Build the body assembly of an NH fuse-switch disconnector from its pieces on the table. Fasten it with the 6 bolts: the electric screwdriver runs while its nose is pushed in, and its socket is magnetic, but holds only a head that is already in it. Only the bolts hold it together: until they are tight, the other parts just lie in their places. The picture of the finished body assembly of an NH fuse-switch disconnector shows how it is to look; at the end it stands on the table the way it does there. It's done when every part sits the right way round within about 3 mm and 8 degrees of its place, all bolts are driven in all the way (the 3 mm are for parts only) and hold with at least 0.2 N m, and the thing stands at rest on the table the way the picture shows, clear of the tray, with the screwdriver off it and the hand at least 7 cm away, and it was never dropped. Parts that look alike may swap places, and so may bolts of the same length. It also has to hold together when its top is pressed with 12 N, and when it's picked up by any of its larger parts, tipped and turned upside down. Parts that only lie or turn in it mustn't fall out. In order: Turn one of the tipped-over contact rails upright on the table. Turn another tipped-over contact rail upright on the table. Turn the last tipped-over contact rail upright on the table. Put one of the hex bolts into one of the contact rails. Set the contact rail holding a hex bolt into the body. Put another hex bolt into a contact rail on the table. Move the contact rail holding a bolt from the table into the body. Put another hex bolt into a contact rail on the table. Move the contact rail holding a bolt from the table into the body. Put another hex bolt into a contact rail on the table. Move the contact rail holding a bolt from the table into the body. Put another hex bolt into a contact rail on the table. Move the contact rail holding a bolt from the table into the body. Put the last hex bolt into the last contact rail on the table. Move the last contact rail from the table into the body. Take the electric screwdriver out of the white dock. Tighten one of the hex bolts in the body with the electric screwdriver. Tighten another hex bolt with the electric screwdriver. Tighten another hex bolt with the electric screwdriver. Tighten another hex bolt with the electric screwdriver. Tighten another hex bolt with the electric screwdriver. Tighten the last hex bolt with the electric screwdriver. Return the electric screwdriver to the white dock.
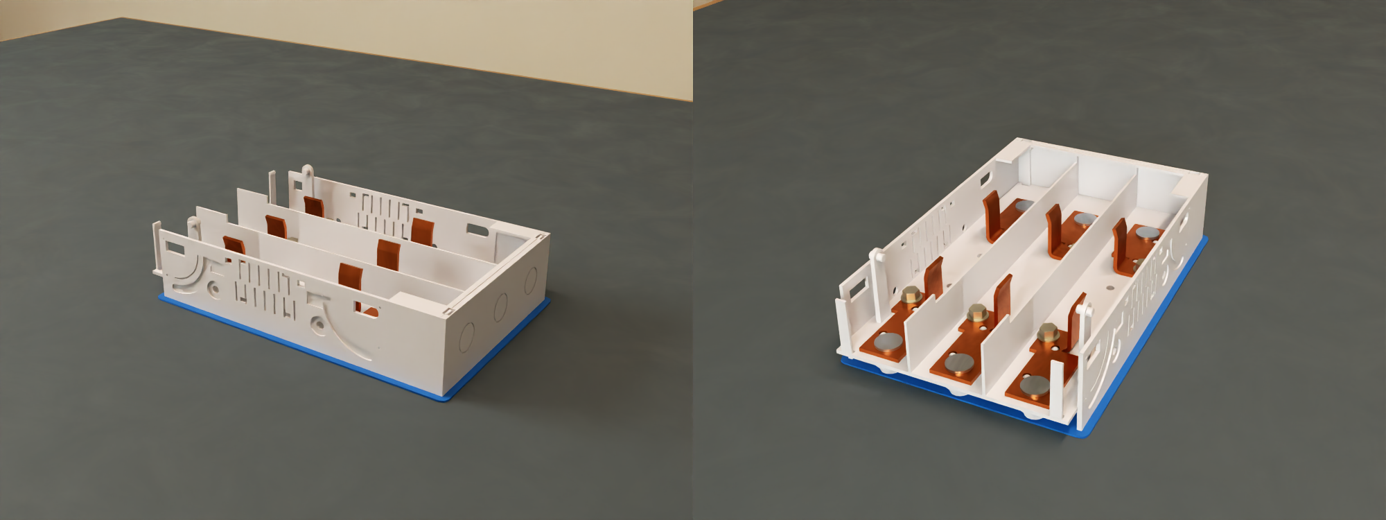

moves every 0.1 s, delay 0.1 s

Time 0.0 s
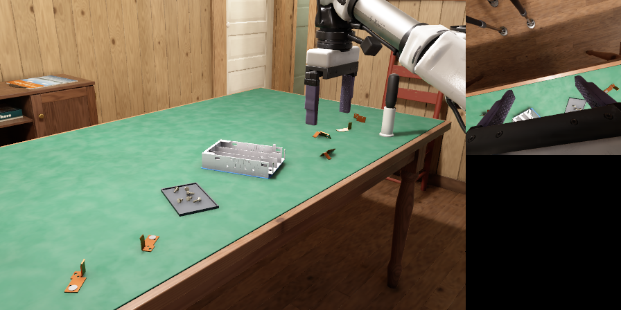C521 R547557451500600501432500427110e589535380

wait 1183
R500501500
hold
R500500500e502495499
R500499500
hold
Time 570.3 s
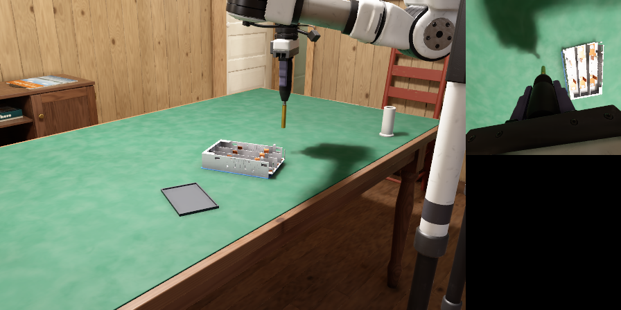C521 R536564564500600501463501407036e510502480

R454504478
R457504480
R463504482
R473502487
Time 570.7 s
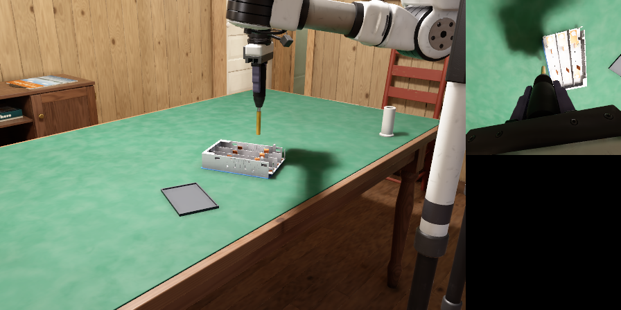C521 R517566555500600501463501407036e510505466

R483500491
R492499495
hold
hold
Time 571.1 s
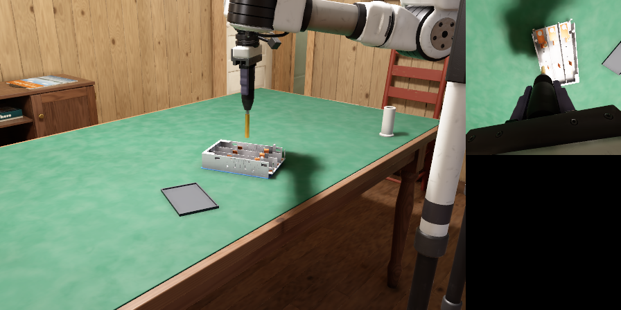C521 R510567552500600501463500407036e510506461

hold
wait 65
R496502501
R491506502
R490508503
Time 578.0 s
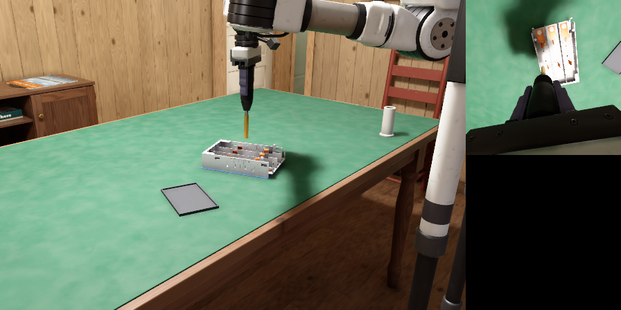C521 R509568552500600500463500407036e510506462

R493509502
R496507500
hold
R500499500
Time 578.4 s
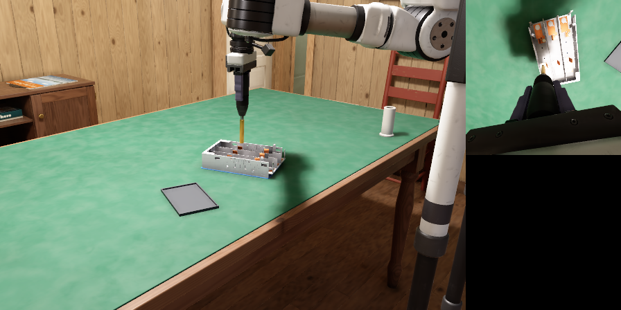C521 R507571553500600500463500407036e510508462

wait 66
R500502500
R501507500
R501509500
R501507501
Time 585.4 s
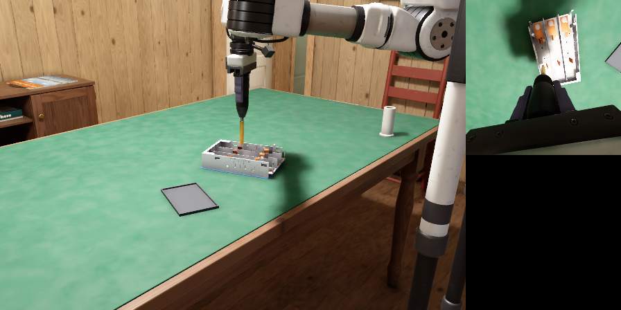C521 R507573553500600501463500407036e510509462

R501504501
hold
hold
hold
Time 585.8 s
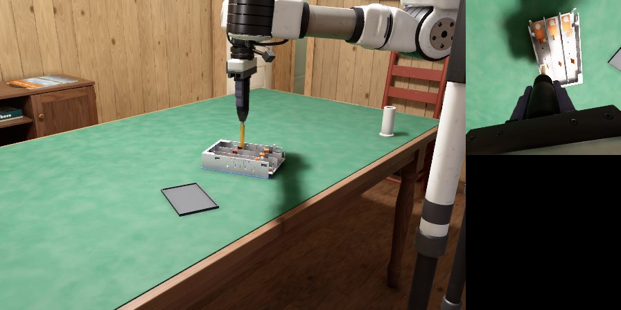C521 R507576553500600501463500407036e510510463

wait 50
R500502500
R500505500
R500506500
R500505500
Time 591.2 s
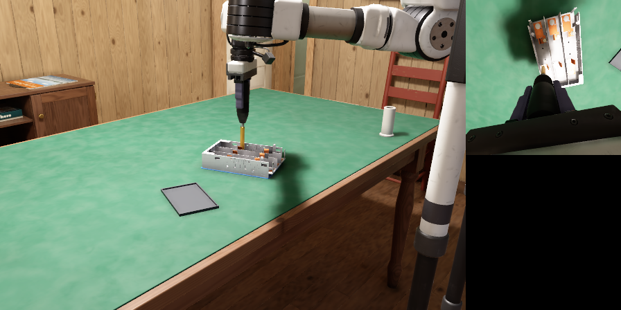C521 R507577553500600500463500407036e510511463

R500506500
R500506500
R500506500
R500505500
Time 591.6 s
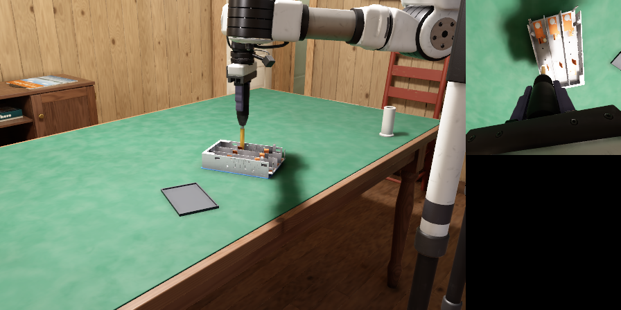C521 R507579553500600501463500407036e509512463

R500505499
R500506499
hold
R500506500
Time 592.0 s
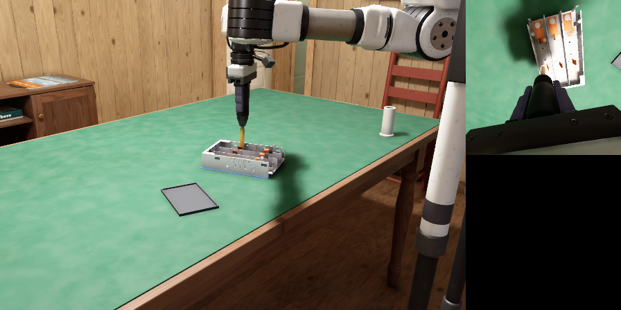C521 R507579553500600501463501407036e509512463

hold
hold
R500506500
hold
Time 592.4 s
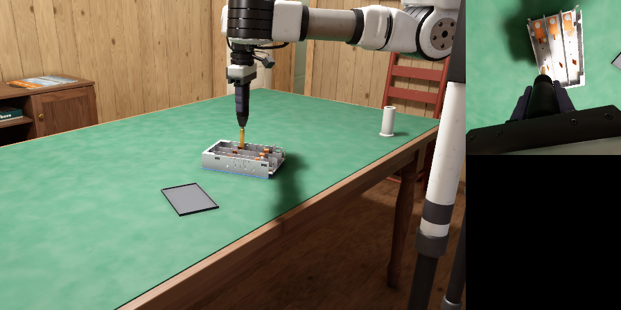C521 R507580553500600501463500407036e509512463

R501506500
hold
R500506499
R500506499
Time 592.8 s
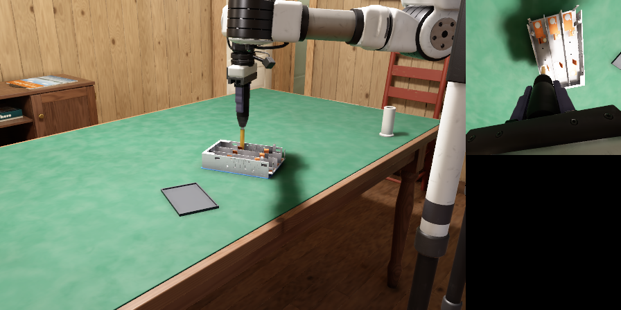C521 R507580553499600501463500407036e509512463

hold
R500506500
R500507500
hold
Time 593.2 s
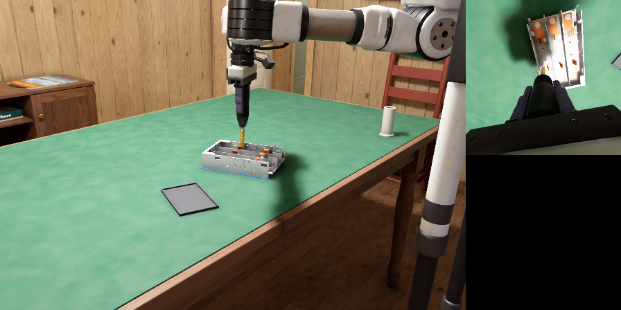C521 R507580553500600501463500407036e509513463

hold
hold
hold
hold
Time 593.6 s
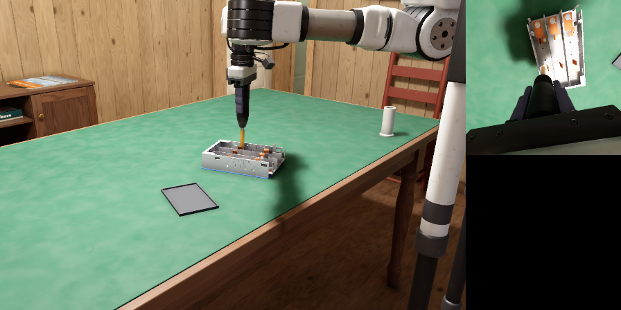C521 R507580553500600501463500407036e509513463

hold
R500506500
R500507500
hold
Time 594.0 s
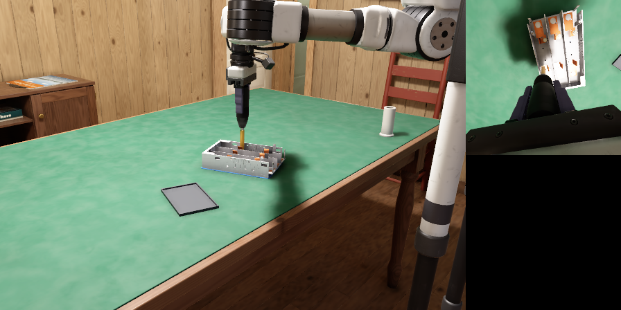C521 R507580553500600500463500407036e509513463

hold
hold
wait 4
Re502479502
R501505499
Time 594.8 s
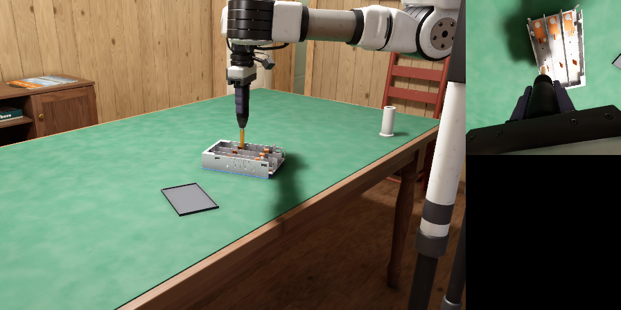C521 R507580553500600501463500407036e509513463

R501502499
R501499500
R500496500
R500494500
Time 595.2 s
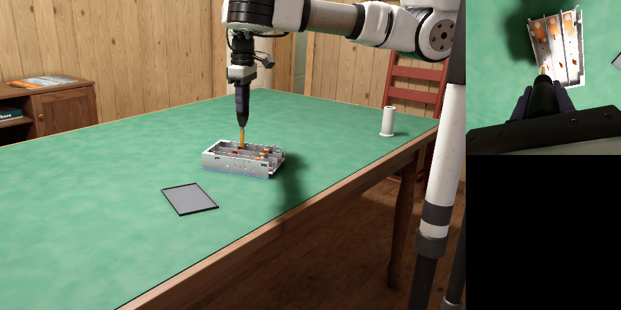C521 R507579553499600501463500407036e510506464

R501493500
R501492500
hold
hold
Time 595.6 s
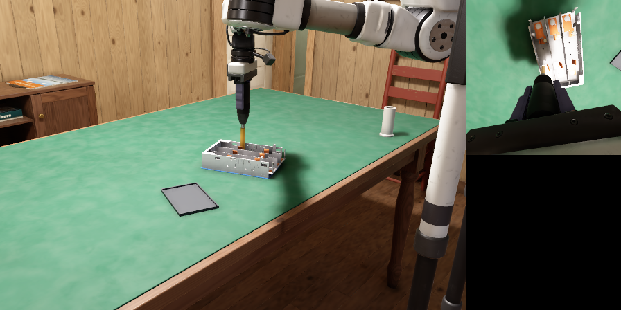C521 R507577553500600501463501407036e510505464

hold
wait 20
R500498500
hold
hold
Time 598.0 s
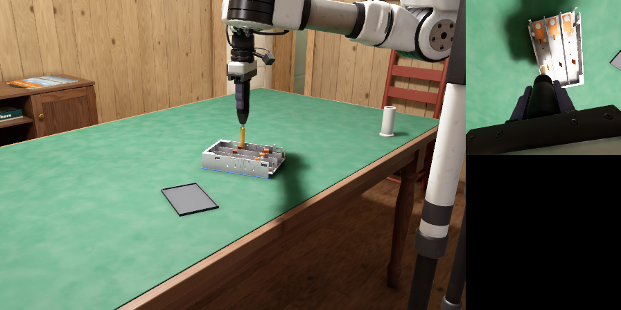C521 R507577553500600501463500407036e510505464

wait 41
R500495500
R500487500
R499480496
R497477489
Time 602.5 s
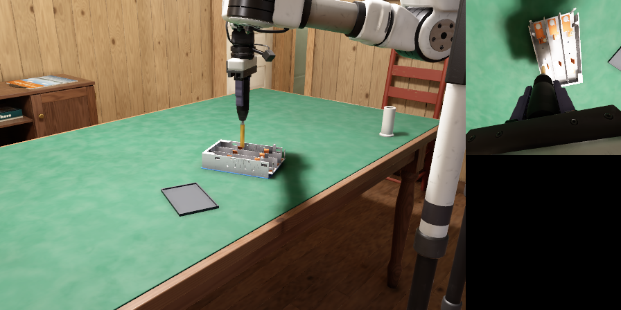C521 R507574553500600501463500407036e510504464

R493482483
R490493477
R491502480
R495507489
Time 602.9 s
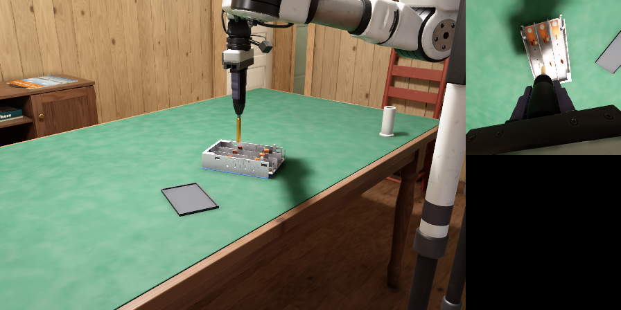C521 R504569545500600501463501407036e512501457

R499506496
R500502499
hold
R500499500
hold
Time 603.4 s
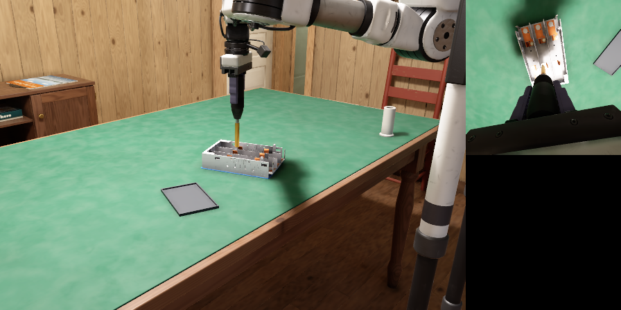C521 R503571543500600501463500407036e513502454

R500499500
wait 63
R500501500
R500507500
R500510500
R501509500
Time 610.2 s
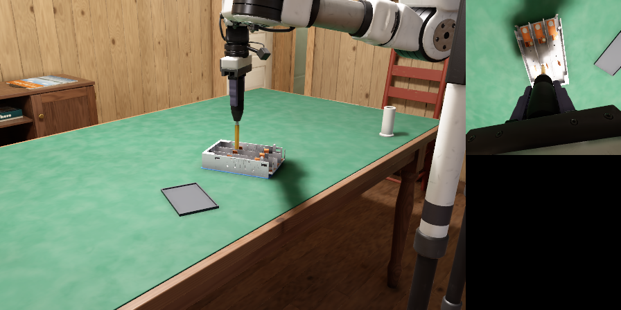C521 R503573543500600500463500407036e513503454

R502505501
R501502501
hold
hold
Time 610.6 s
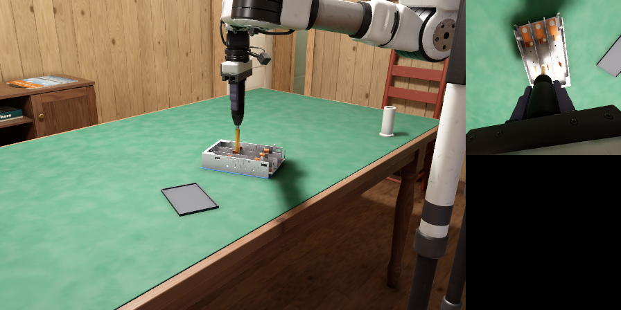C521 R503576544500600501463500407036e512504455

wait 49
R500501500
R501504500
R501506500
R500506500
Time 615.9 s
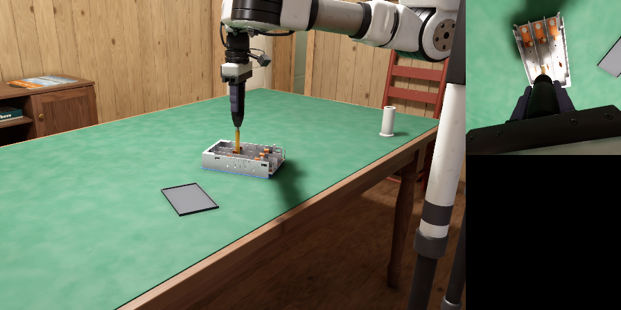C521 R503577544500600501463500407036e512505455

R500507500
hold
hold
R500504500
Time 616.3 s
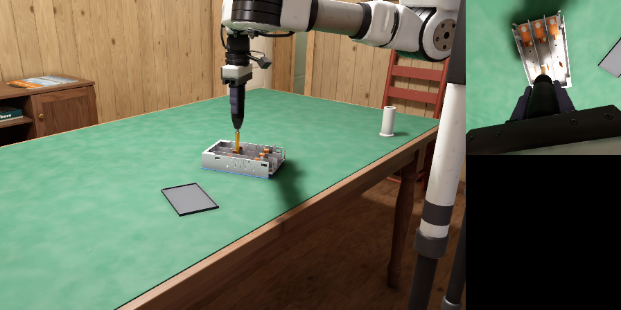C521 R503578544499600501463500407036e512506455

R501504500
R501505500
hold
R500505500
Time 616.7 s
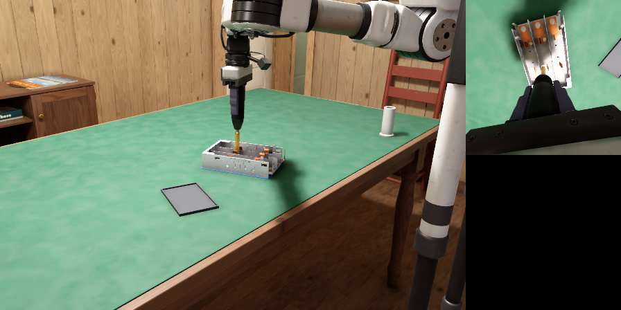C521 R503579544499600501463500407036e512506455

R500505500
R501505500
R501505500
R501506500
